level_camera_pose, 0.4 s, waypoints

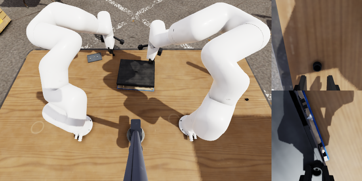R 115 693 596, 0 100 0, 43 0 91, 16. L -190 726 730, 0 100 0, -8 0 -100, 30. Head 0 63. Camera 788, 0 89 45, 100 0 0
R529673399500600500543500591016 L452681433500600500492500400030 E500500

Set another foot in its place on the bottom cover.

R529673399500600500542500591031 E499500
